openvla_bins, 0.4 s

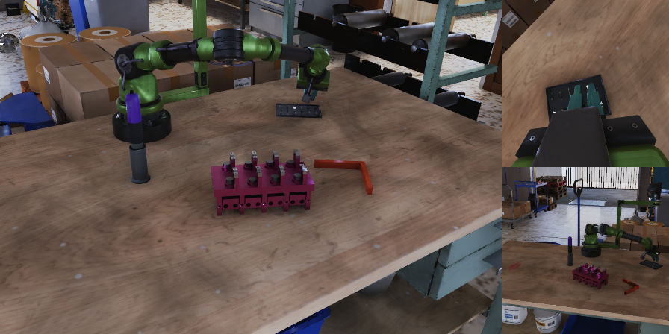R 191 -235 1581, 1 34 94, 99 11 -5, 12. Camera 631, 2 -87 -49

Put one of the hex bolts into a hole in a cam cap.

128 136 144 126 119 115 33
